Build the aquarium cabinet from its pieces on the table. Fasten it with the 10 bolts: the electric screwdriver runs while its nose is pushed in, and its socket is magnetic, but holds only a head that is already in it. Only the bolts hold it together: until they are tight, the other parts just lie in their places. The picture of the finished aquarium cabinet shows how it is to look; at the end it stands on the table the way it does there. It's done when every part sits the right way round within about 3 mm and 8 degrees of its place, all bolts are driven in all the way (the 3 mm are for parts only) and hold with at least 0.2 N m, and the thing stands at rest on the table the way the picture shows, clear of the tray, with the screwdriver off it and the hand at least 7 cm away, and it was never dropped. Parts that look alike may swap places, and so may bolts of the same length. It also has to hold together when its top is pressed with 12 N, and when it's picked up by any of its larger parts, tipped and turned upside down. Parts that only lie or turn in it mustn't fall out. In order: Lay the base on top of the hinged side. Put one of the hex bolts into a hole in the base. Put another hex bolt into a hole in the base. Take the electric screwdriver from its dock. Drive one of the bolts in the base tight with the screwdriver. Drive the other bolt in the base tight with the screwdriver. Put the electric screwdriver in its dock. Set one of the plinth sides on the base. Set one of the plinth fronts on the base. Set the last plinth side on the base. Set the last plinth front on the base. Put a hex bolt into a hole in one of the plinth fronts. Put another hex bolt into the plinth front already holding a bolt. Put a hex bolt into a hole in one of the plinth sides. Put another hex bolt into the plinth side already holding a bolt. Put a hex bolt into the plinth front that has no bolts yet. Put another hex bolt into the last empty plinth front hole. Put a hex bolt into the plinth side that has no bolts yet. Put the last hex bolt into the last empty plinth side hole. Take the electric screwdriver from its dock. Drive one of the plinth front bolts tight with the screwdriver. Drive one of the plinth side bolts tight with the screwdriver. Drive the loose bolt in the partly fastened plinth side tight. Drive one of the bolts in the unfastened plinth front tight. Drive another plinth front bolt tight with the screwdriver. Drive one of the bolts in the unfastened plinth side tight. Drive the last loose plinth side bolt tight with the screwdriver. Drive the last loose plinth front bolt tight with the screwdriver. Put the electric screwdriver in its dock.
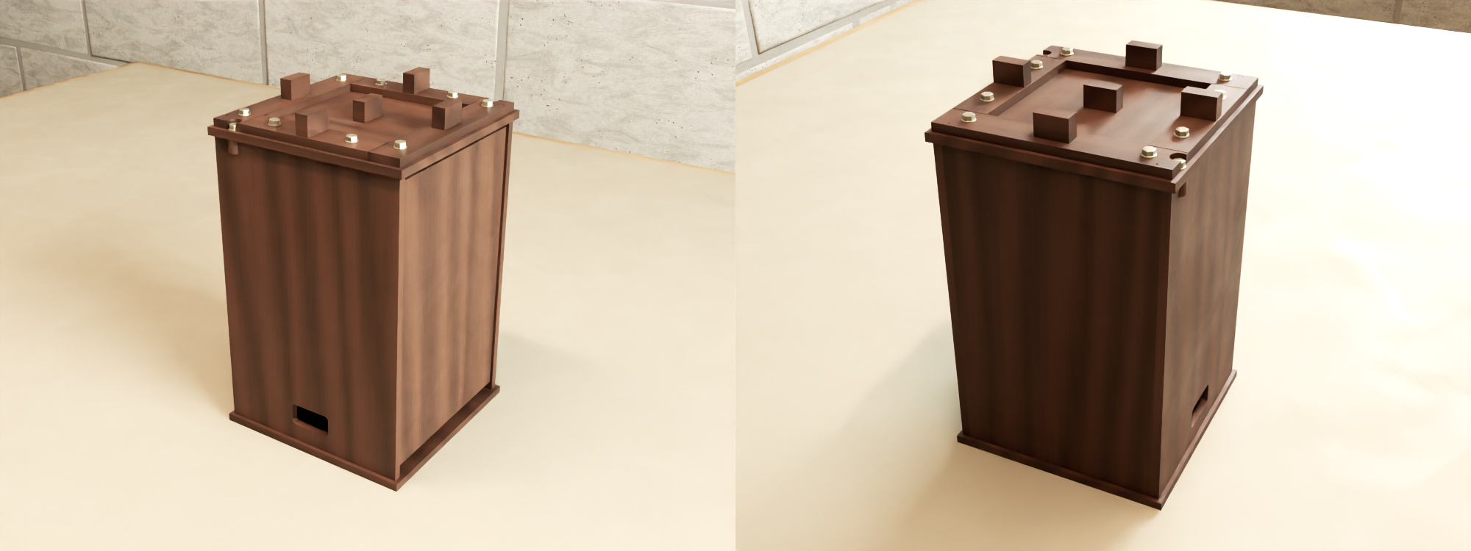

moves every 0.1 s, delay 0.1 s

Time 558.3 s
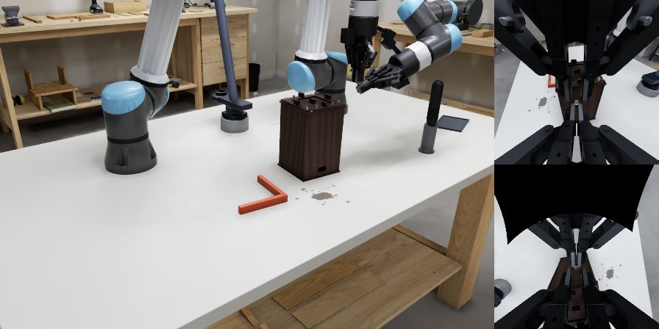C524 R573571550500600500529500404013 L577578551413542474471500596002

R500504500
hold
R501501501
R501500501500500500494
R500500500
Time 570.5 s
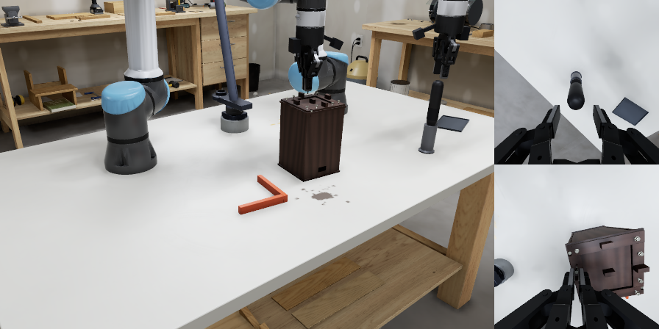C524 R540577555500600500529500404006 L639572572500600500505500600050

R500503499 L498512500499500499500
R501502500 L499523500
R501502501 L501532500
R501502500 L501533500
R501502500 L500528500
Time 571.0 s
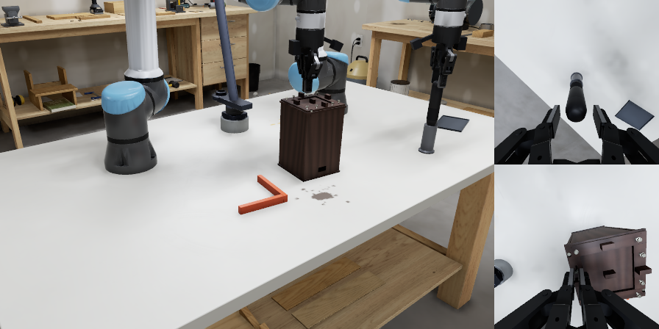C524 R540579554500600500529500404006 L639581572501600499505501600050

R502502501 L499519500
R502503501 L499512500
L500506500
R499503500
hold
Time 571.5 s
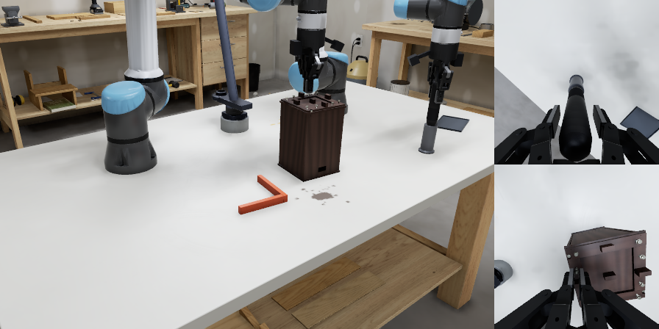C524 R541579555500600500529500404006 L639591572501600499505501600050

hold
R499503500
hold
hold
hold
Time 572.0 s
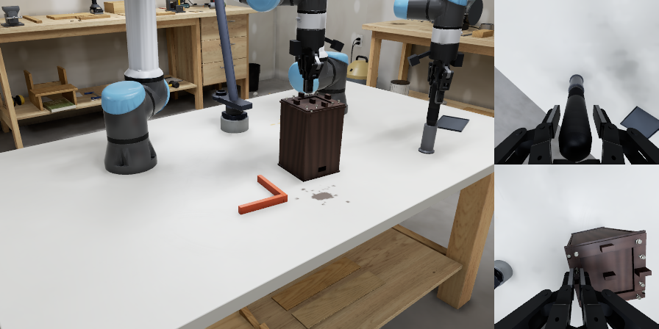C524 R541579555501600500529500404006 L639591572501600499505501600050

hold
hold
hold
hold
hold
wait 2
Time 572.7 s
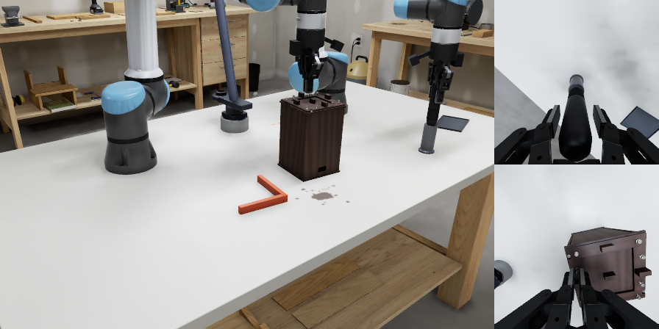C524 R540579555501600500529500404006 L639591572501600499505501600050

hold
hold
hold
hold
hold
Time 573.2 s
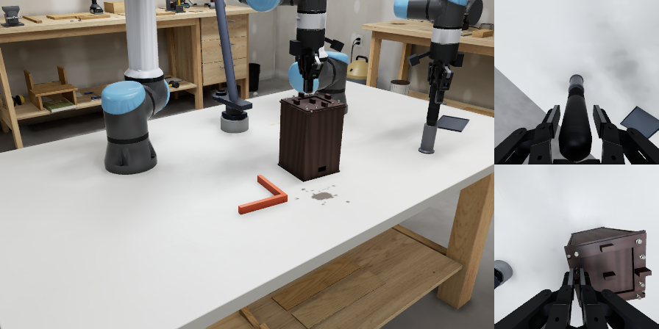C524 R540579555501600500529500404006 L639591572501600499505501600050

hold
hold
hold
hold
hold
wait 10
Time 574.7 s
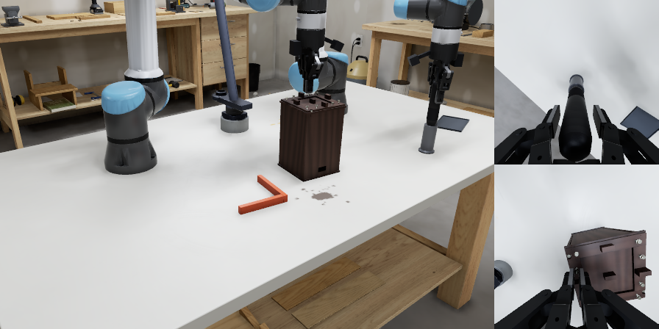C524 R540579555501600500529500404006 L639591572501600499505501600050

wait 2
L500500500500500500460
R499501500 L500500500500500500460
R500499501 L500500500500500500460
hold
R501500501
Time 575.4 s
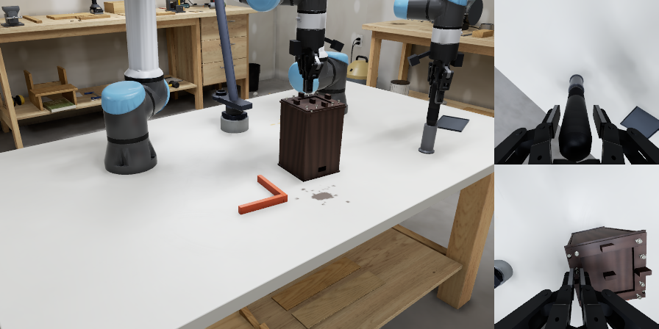C524 R540579555500600500529500404006 L639591572501600499505501600050

R501502501
R500502500 L500500500500500500460
L500501500500500500490
R499502500 L500500500500500500490
L500500500500500500490
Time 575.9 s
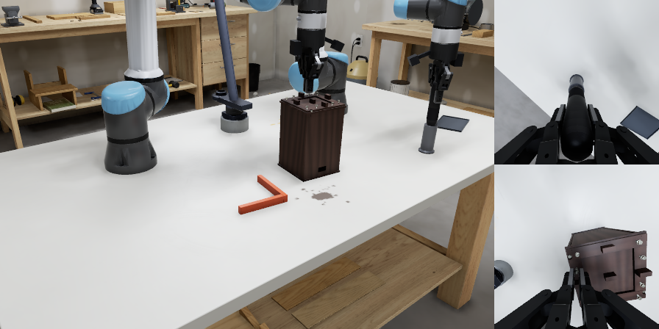C524 R541579555500600500529500404006 L639591572501600499505501600033

R498503500
R498503499
R499503499
hold
hold
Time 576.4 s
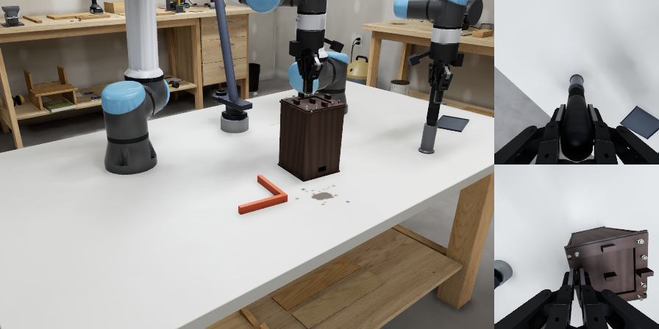C524 R540579555500600500529500404006 L639591572501600499505501600033

hold
hold
hold
hold
hold
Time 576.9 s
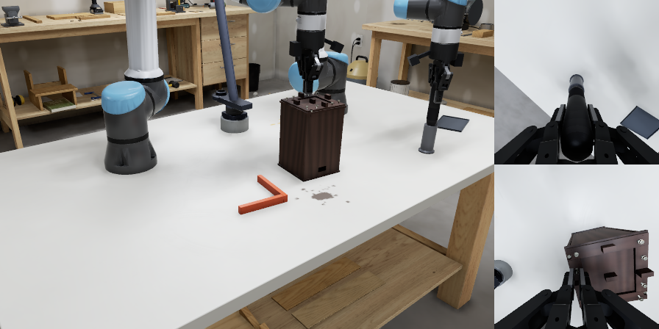C524 R540579555500600500529500404006 L639591572501600499505501600033

hold
hold
hold
hold
hold
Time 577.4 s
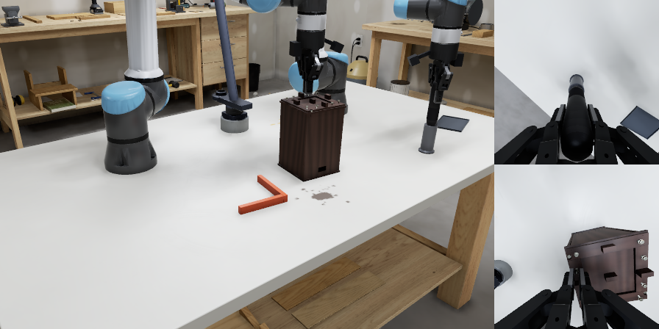C524 R540579555500600500529500404006 L639591572501600499505501600033

hold
hold
hold
hold
hold
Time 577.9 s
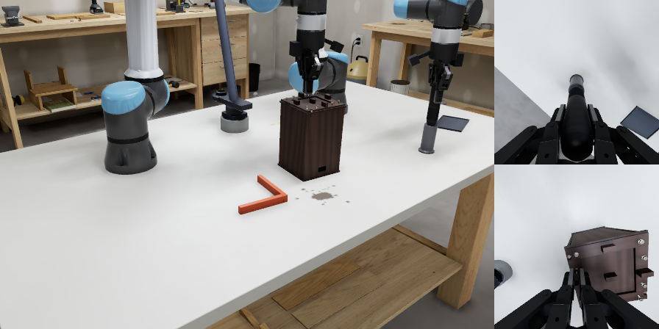C524 R540579555500600500529500404006 L639591572501600499505501600033

hold
hold
hold
hold
hold
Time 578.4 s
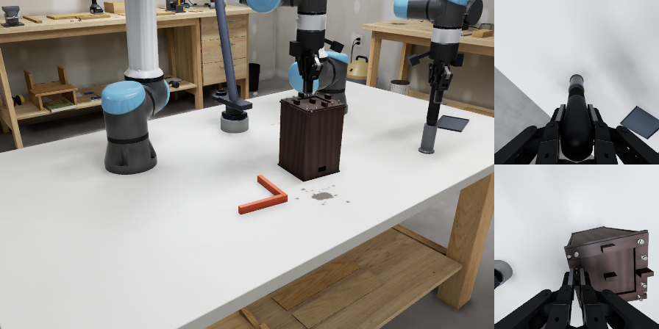C524 R540579555500600500529500404006 L639591572501600499505501600033

hold
hold
hold
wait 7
R500501500 L500498500
R499502500 L500494501
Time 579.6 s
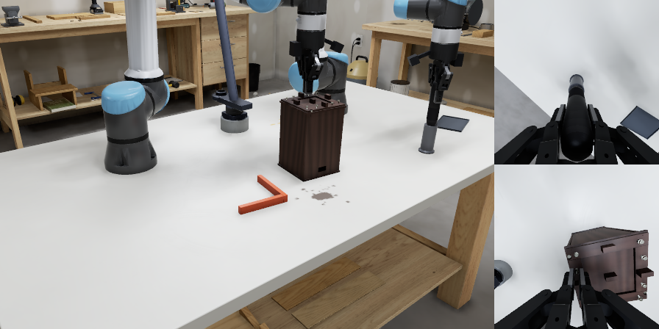C524 R540579555500600500529500404006 L639591572501600499505501600033

R499502500 L500486501
R500502500500500500505 L500477501
L500472500
L500469498
L500468497
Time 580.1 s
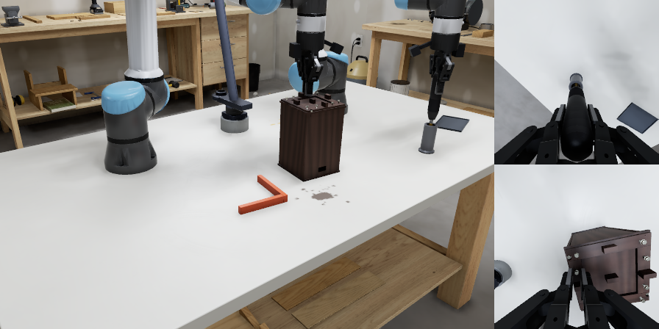C524 R540580555500600500529500404011 L639583572501600499505501600033

L499468498
R500497500 L492470496500498500500
R500494499500500499500 L484472491500495500500
R499490497501503493500 L474476486500492500500
R497487494502505485489 L465479482500489501500
